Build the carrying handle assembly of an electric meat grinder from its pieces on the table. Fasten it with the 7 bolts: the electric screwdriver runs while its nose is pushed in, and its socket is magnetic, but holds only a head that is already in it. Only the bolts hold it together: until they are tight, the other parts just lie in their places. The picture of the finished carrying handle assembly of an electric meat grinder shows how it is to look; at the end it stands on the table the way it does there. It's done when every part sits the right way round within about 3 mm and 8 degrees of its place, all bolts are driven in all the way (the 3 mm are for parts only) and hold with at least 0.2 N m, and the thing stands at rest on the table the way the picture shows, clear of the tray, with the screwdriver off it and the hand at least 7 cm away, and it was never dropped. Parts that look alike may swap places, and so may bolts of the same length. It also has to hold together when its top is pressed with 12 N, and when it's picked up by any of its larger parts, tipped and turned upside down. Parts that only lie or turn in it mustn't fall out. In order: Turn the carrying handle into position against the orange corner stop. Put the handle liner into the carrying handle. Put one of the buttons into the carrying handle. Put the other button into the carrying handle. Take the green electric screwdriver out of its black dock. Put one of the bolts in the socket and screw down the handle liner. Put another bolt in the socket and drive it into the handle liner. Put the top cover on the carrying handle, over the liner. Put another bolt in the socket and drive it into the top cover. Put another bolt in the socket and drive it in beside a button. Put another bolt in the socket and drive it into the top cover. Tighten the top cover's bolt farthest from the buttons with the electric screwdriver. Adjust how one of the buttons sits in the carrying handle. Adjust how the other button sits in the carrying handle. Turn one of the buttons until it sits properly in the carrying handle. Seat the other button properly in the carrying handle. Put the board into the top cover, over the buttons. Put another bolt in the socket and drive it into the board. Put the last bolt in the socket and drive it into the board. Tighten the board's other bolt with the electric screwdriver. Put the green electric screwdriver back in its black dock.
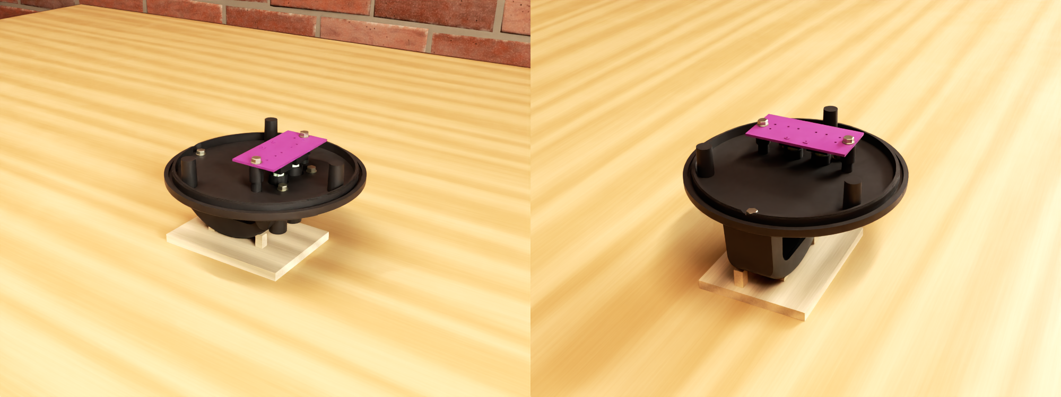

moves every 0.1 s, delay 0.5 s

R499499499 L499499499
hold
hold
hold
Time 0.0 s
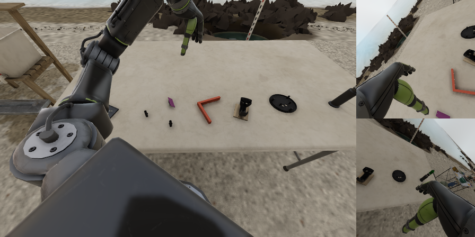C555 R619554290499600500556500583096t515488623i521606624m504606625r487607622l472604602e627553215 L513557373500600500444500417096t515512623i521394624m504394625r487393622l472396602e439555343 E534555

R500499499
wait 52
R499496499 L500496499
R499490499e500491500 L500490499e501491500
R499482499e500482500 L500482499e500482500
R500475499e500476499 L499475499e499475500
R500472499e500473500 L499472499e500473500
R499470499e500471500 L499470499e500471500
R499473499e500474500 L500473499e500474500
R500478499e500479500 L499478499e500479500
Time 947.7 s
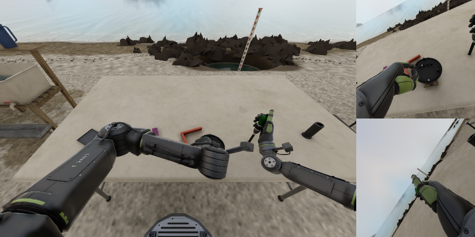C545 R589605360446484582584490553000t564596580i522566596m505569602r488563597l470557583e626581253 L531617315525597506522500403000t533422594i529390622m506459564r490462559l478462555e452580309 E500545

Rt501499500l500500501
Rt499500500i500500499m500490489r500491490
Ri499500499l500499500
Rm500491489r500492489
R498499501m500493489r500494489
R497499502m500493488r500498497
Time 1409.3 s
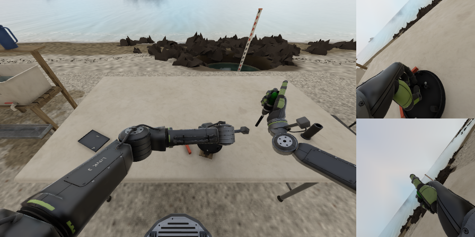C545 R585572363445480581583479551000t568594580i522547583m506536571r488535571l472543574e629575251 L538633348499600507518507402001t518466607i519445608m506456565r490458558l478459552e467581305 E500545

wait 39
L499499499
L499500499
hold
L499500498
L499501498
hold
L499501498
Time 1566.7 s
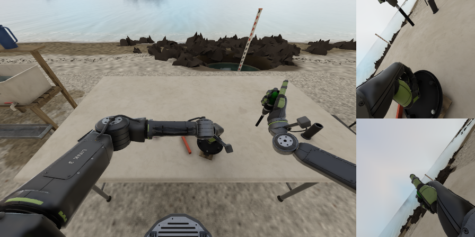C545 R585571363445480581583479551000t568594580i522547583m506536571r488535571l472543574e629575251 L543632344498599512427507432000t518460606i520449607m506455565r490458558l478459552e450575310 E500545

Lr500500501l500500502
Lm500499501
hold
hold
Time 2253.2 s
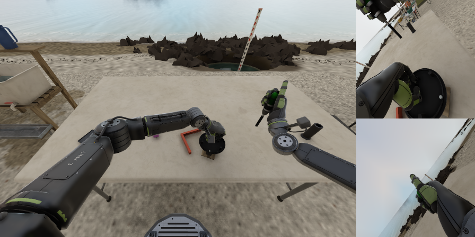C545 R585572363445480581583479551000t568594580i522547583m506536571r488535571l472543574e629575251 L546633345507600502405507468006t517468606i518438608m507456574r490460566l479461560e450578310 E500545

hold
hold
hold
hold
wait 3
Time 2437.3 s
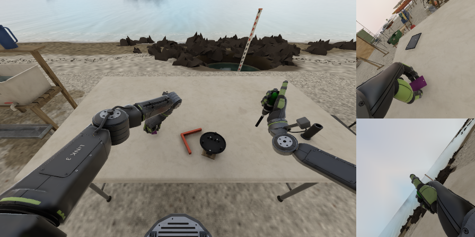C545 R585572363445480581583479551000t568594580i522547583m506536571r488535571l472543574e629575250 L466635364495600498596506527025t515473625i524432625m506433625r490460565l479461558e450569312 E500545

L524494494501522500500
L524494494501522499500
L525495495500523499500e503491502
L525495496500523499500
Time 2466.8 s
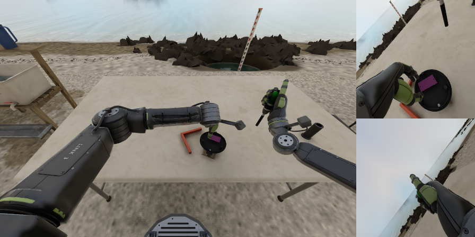C545 R585571363445480581583479551000t568594580i522547583m506536571r488535571l472543574e629575250 L540619344501600498460498408037t515479624i524428625m506427625r490460566l478461559e453569312 E500545

hold
hold
hold
hold
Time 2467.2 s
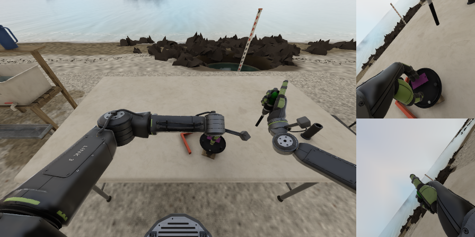C545 R585572363445480581583479551000t568594580i522547583m506536571r488535571l472543574e628575251 L542623340500600500460500408037t515479624i524428625m506427625r490460566l478461559e455571311 E500545

hold
L499499499
L499500499
hold
L499500499
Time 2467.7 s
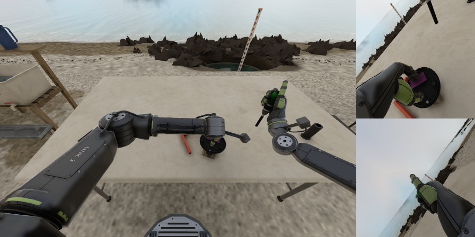C545 R585572363445480581583479551000t568594580i522547583m506536571r488535571l472543574e629575251 L542624339500600500460500408037t515479624i524428625m506427625r490460566l478461559e455571311 E500545

L499501499
hold
L499500499
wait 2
Li499499500
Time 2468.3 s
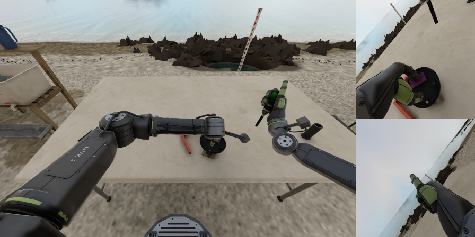C545 R585572363445480581583479551000t568594580i522547583m506536571r488535571l472543574e629575251 L542625340500600500460500408037t515479624i524428625m506427625r490460566l478461559e455571311 E500545

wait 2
Lm501500500
hold
Li500500501
L499499500
Li501500501
L499499501m499500500
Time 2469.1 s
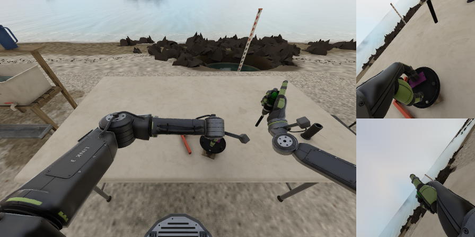C545 R585572363445480581583479551000t568594580i522547583m506536571r488535571l472543574e629575251 L542625340500600500460500408037t515479624i523427625m506427625r490460566l478461559e455572311 E500545

hold
L500499500i500499500
hold
L500497498i500499499
L499494498i500499499
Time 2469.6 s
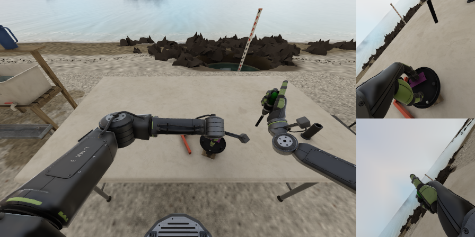C545 R585572363445480581583479551000t568594580i522547583m506536571r488535571l472543574e629575251 L542625340500600500460500408037t515479624i524428626m507427625r490460566l478461559e455572311 E500545

L498491501
L495489506
L491487513
L488487520i500501500
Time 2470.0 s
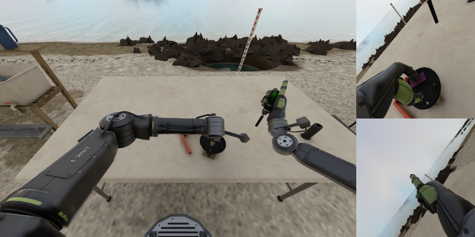C545 R585572363445480581583479551000t568594580i522547583m506536571r488535571l472543574e629575251 L542625340500600500460500408037t515479624i524427626m506427625r490460566l478461559e455571311 E500545

L490490517
L495495508
hold
hold
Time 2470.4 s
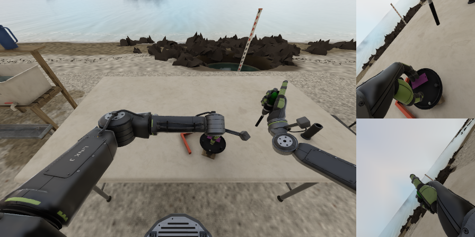C545 R585572363445480581583479551000t568594580i522547583m506536571r488535571l472543574e629575251 L541622342500600500460500408037t515479624i524427625m506427625r490460566l478461559e454569312 E500545

L499499498
hold
hold
hold
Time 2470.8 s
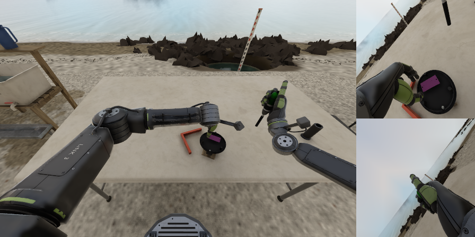C545 R585572363445480581583479551000t568594580i522547583m506536571r488535571l472543574e629575250 L538619348500600500460500408037t515479624i524427625m506427625r490460566l478461559e452568312 E500545

hold
hold
hold
hold
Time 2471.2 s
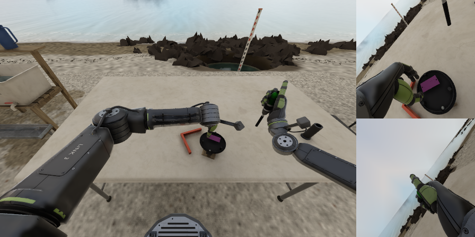C545 R585572363445480581583479551000t568594580i522547583m506536571r488535571l472543574e629575251 L538619348500600500460500408037t515479624i524428625m506427625r490460566l478461559e452568312 E500545

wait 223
L498496499
L496492499
L489489499500499500500
L478489499500498500500e482493503
L465493498500497500500
L456499497500497500500
L451503497500497500500
L450506497499496500500e457501493
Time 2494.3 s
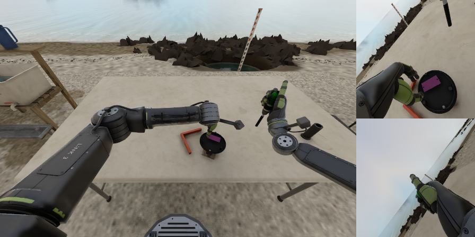C545 R585572363445480581583479551000t568594580i522547583m506536571r488535571l472543574e629575250 L537616348500600500461500408037t515479624i524428625m506427625r490460566l478461559e450567312 E500545

L451506496499496500500t500497499m500501499
L451504497500497500500t501492499i499502500m500503499r500500499l501500499
L451505498500497501500t501487498i499505500m500505499r500500497l501500497
L451504500500496501500t501487497i499506499m500506499e461498485
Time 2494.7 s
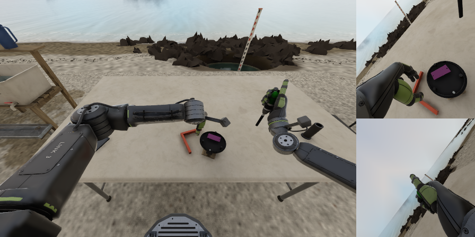C545 R585571363445480581583478551000t568594580i522547583m506536571r488535571l472543574e629575251 L519615347500600501465501406037t515479624i524428625m506427625r490460566l478461559e434566312 E500545

L451505499499496500500t499505501i501500500m500499501r500500502l500500501
L452504498499496500500r500500502l500500502
L451504497500496500500t499510502
L450506497500497500500r500500501l500500501e464497473
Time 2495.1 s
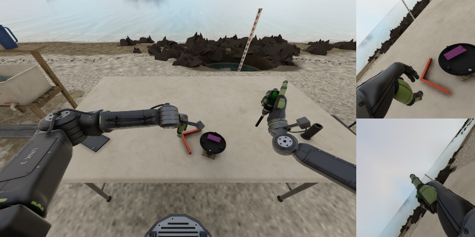C545 R585572363445480581583479551000t568594580i522547583m506536571r488535571l472543574e629575250 L499618346500600501470501405027t516472623i523430625m506430624r490460565l479461558e415568306 E500545

L449506497500497500500t501497500m500501500
L450505497500496500500t501492499i499502500m500503499r500500499l500500499
L451505496500496500500t501487497i499505499m500505498r500500497l500500497
L451504497500496500500t501489497i499505499m500505498l501500497
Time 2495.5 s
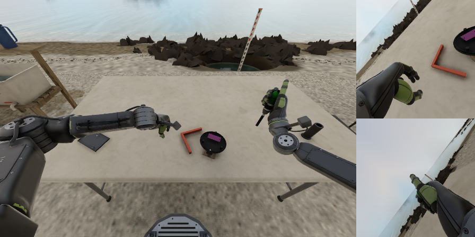C545 R586571363445480581583478551000t568594580i522547583m506536571r488535571l472543574e629575250 L478620346500600500476500403031t515476624i524430625m506430625r490460565l479461559e398567297 E500545

L451504498500496500500t499505501i500500501m500499501r500500502l500500502e476491469
L451505499500496500500r500500502l500500502
L452506499500496500500t499509502
L453507497499497500500r500500501l500500501
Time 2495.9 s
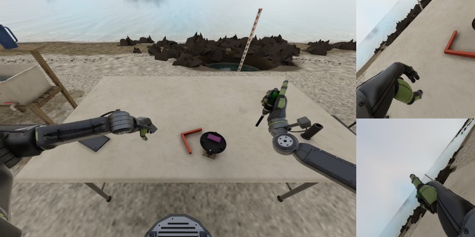C545 R586572363445480581583478551000t568594580i522547583m506536571r488535571l472543574e629575251 L457623345500600500481500402022t516469623i523432625m506432624r490460565l479461558e384566284 E500545

L453506497500497500500t501498500i500502499m500501500
L452505498500496500500t501490499i500506499m500504499r499500499l500500499
L452505498500496500500t502483496i499509498m500508498r500500497l501500497
L452505497500496500500t502479493i499511497m500510496r500500497
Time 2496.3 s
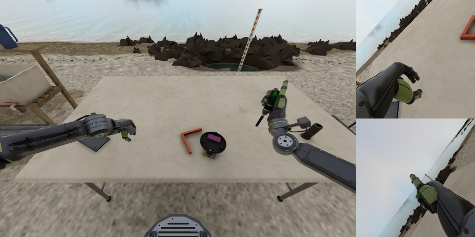C545 R586572363445480581583478551000t568594580i522547583m506536571r488535571l472543574e629575251 L436626344500600500487500401026t515473624i523432626m506432625r491460566l479461559e375563270 E500545

L451504497500496500500t501486495m500507498r500500497l501499497
L452504497500496500500t498513504i501495502m500497502r500500502l500500502
L454506498500497500500r500500502l500500502
L456506499500497500500t499515504
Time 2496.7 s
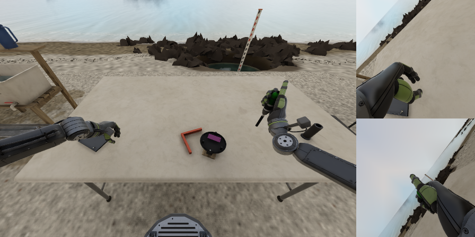C545 R586572363445480581583478551000t568594580i522547583m506536571r488535571l472543574e629575251 L416628343500600500492500400014t516465623i523437625m506435624r490460565l479461558e370560259 E500545

L464505499501497501500r500500501l500500502
L478504498
L489503498500499500500
hold
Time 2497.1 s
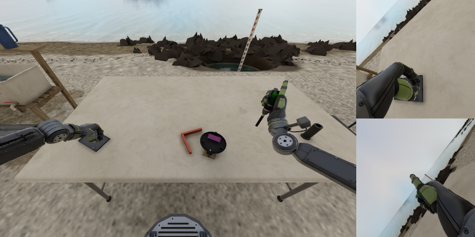C545 R586572363445480581583478551000t568594580i522547583m506536571r488535571l472543574e629575251 L395631343501600499497499400013t515465623i523438625m506438624r490460565l479461558e368558251 E500545

hold
hold
hold
hold
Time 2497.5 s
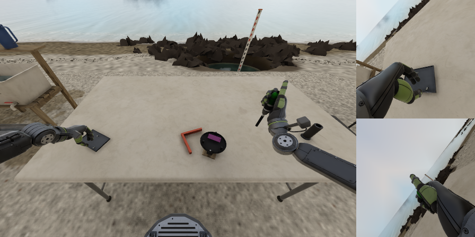C545 R586572363445480581583478551000t568594580i522547583m506536571r488535571l472543574e630575251 L384633342500600500500500400019t515471624i524436626m506436625r490460566l479461560e368558249 E500545

Lt500502501i500497501
Lt500511502i499486502m499508494
Lt500525502i498472502m499520474
Lt500532500i495468499m500520458
Lt500530497i495473496m501511463
Li494485496m501500477
Lm501499490
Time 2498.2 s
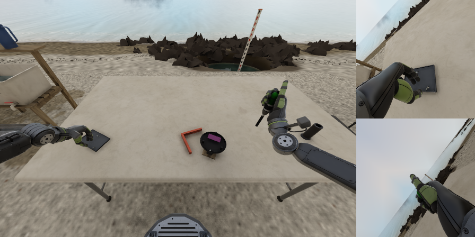C545 R586572363445480581583478551000t568594580i522547583m506536571r488535571l472543574e630575251 L384634342500600500500500400022t515472625i524434626m506436625r490460566l479461560e368558249 E500545

L499499499t500503499
Lm500500498
L500499499
hold
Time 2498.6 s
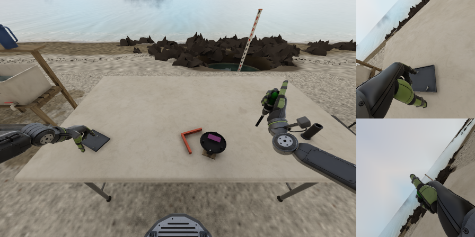C545 R586572363445480581583478551000t568594580i522547583m506536571r488535571l472543574e629575251 L384633342500600500500500400064t515507625i519398625m506458581r490460566l479461560e368558249 E500545

hold
hold
hold
hold
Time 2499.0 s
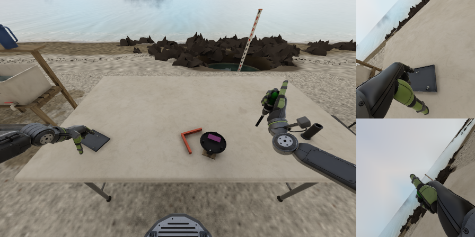C545 R586572363445480581583478551000t568594580i522547583m506536571r488535571l472543574e629575251 L384634342500600500500500400071t515512623i516395624m506456574r490460566l479461560e368558249 E500545

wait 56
Lt500498501i499501501
Lt500491501i499505501
L501499499500499500500i500504501
L501500499500497500500t500494501i500508501
L502502498500495500500
L503503498500494500500i500505500
L504504498500493500500i500504500
L504504498500493500500t500500499i500504500
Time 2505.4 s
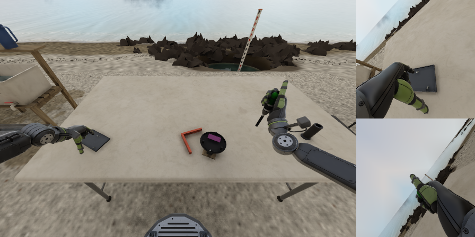C545 R586572363445480581583478551000t568594580i522547583m506536571r488535571l472543574e629575251 L384634342500600500501500400063t515506624i515399625m506456574r490460566l479461560e368558249 E500545

L504503498500493500500t500497500i500505500
L504503498500493500500i500504500
L505504498500493500500t500496500i500504500
L504505498500494501500i500505500
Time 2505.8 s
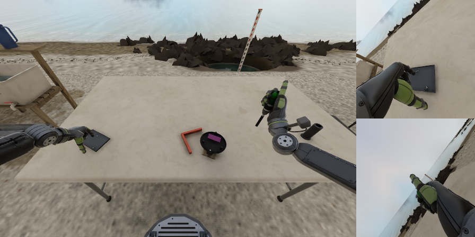C545 R586572363445480581583478551000t568594580i522547583m506536571r488535571l472543574e629575251 L385635342500600500510500400057t515503625i515407625m506456574r490460566l479461560e368559250 E500545

L502506498501496501500t500497500
L501506498500497500500t500497500i500504500
L500505499t500497500i500505500
Lt500497500i500505500
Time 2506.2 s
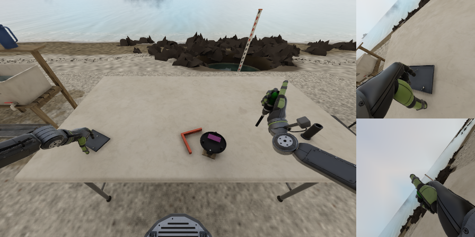C545 R586572363445480581583478551000t568594580i522547583m506536571r488535571l472543574e629575251 L387637342501600499520499402051t515500625i515412626m506456574r490460566l479461560e368560251 E500545

L500500499t500497500i500505500
Lt500497500i500505500
Lt500497500i500505500
L500499499t500497500i500505500
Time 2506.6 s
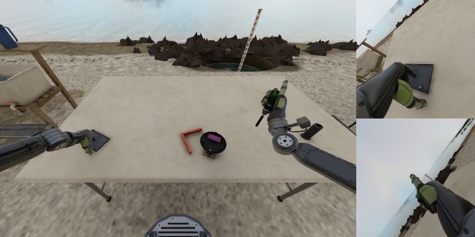C545 R586572363445480581583478551000t568594580i522547583m506536571r488535571l472543574e629575251 L388640341500600499525499403044t515496625i515418626m506456574r490460566l479461560e368561252 E500545

Lt500497500i500505500
Lt500497500i500505500
Lt500496500i500505500
Lt500496500i500506500
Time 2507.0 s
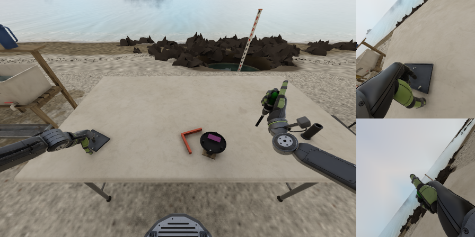C545 R586572363445480581583478551000t568594580i522547583m506536571r488535571l472543574e629575251 L388640341500600499525499403038t515493625i515424626m506457574r490460566l479461560e369561252 E500545

Lt500495500i500506500
L500500499t500495500i500506500
L500501499t500494500i500506500
L500502499t500494500i500506500
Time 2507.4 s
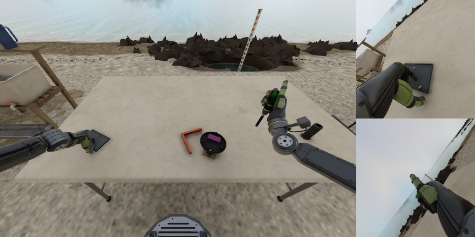C545 R586572363445480581583478551000t568594580i522547583m506536571r488535571l472543574e629575251 L387640341500600499525499403031t515489625i515430626m506457574r490460566l479461560e369561252 E500545

L500502500t500494500i501506500
L501502500t500494500i501505500e500498503
L501502499t500493500i500503500
L501501499t500493500
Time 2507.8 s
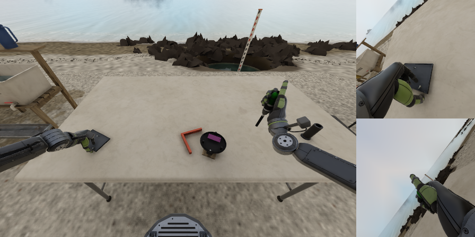C545 R586572363445480581583478551000t568594580i522547583m506536571r488535571l472543574e629575251 L387641341500600499525499403021t515483625i516437626m506457574r490460566l479461560e369561252 E500545

L500500499t500493500
Lt500493500
Lt500492499
Lt500491499
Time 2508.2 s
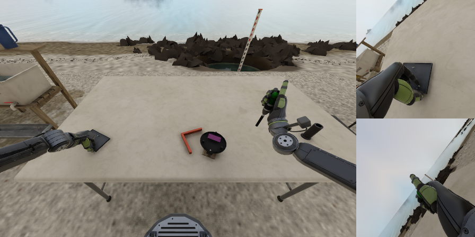C545 R586572363445480581583479551000t568594580i522547583m506536571r488535571l472543574e630576251 L388642342500600499525499403011t515476625i516443626m506457574r490460566l479461560e369561253 E500545

Lt501496499i501503499
Lt501492498i501507498m500500499l500500499
L500500502t502488496i502511496m500500497r500500497l500500497
L500500504t502486496i502510496l501500497
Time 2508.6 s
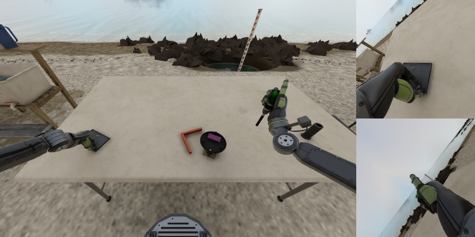C545 R586571363445480581583478551000t568594580i522547583m506536571r488535571l472543574e629575251 L388642342500600499525499403005t514470625i516444626m506457574r490460566l479461560e369560253 E500545

L500500507501500500500m500500497r500500497
L500500510t503485496i500503499m500500497r500500497l501499498
L501500511m500500497r500500497l500500498
L502500512t505485496i499500500m500500497r500500497l500500498
